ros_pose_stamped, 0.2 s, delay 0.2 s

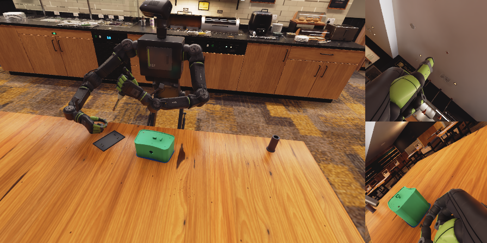R 533 -191 102, -38 89 -25, 92 40 1, 0, tips 18 39 106, 19 52 108, 6 44 70, -10 41 63, -21 40 56. L 438 -114 354, -60 -73 33, -75 38 -54, 0, tips 65 -95 80, 22 -40 75, 5 -36 73, -11 -35 73, -29 -46 78. Base. Camera 1303 288 748, -80 -8 -59, -13 99 5
right_pose: {position: {x: 0.5328, y: -0.1915, z: 0.1022}, orientation: {x: -0.431, y: -0.661, z: -0.341, w: 0.511}}
right_gripper: {position: 0.0000}
right_thumb: {thumb_x: 0.0176, thumb_y: 0.0393, thumb_z: 0.1060}
right_index: {index_x: 0.0191, index_y: 0.0519, index_z: 0.1076}
right_middle: {middle_x: 0.0062, middle_y: 0.0436, middle_z: 0.0699}
right_ring: {ring_x: -0.0095, ring_y: 0.0408, ring_z: 0.0625}
right_little: {little_x: -0.0210, little_y: 0.0400, little_z: 0.0564}
left_pose: {position: {x: 0.4377, y: -0.1143, z: 0.3539}, orientation: {x: 0.078, y: -0.575, z: 0.551, w: 0.600}}
left_gripper: {position: 0.0000}
left_thumb: {thumb_x: 0.0647, thumb_y: -0.0953, thumb_z: 0.0799}
left_index: {index_x: 0.0218, index_y: -0.0399, index_z: 0.0755}
left_middle: {middle_x: 0.0051, middle_y: -0.0363, middle_z: 0.0734}
left_ring: {ring_x: -0.0113, ring_y: -0.0349, ring_z: 0.0730}
left_little: {little_x: -0.0286, little_y: -0.0461, little_z: 0.0775}
base: {forward: 0.0000, left: 0.0000, turn_left: 0.000}

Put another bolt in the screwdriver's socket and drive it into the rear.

right_pose: {position: {x: 0.5261, y: -0.1736, z: 0.1384}, orientation: {x: -0.492, y: -0.684, z: -0.351, w: 0.409}}
right_thumb: {thumb_x: 0.0187, thumb_y: 0.0483, thumb_z: 0.1010}
right_index: {index_x: 0.0211, index_y: 0.0430, index_z: 0.1017}
right_middle: {middle_x: 0.0063, middle_y: 0.0437, middle_z: 0.0648}
right_ring: {ring_x: -0.0105, ring_y: 0.0410, ring_z: 0.0582}
right_little: {little_x: -0.0211, little_y: 0.0405, little_z: 0.0536}
left_pose: {position: {x: 0.4364, y: -0.1147, z: 0.3549}, orientation: {x: 0.077, y: -0.578, z: 0.550, w: 0.598}}
left_thumb: {thumb_x: 0.0644, thumb_y: -0.0954, thumb_z: 0.0799}
left_index: {index_x: 0.0219, index_y: -0.0408, index_z: 0.0722}
left_middle: {middle_x: 0.0051, middle_y: -0.0383, middle_z: 0.0683}
left_ring: {ring_x: -0.0115, ring_y: -0.0359, ring_z: 0.0689}
left_little: {little_x: -0.0287, little_y: -0.0459, little_z: 0.0762}
base: {forward: 0.0000, left: 0.0002, turn_left: 0.000}
